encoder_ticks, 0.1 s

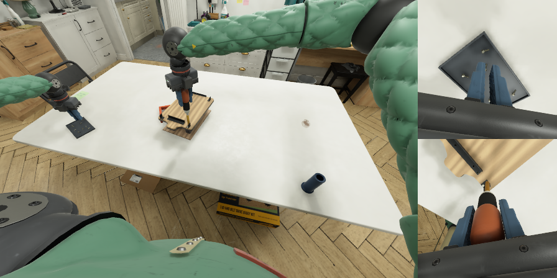R joints 104 5 -100 100 -78 80 40, 622 246 230, -1 -1 -100, 79 -62 0, 35. L joints 44 91 -60 85 93 -73 8, 575 882 39, 0 0 -100, 26 -97 0, 9. Torso joints 609. Camera 137 28 604, 63 15 -76, 24 -97 0
3234,2104,915,3181,1166,2959,2508,35,2543,3088,1362,3012,3103,1218,2141,9,609

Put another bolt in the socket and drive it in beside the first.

3236,2101,912,3179,1168,2961,2530,0,2543,3088,1362,3012,3103,1218,2141,9,609
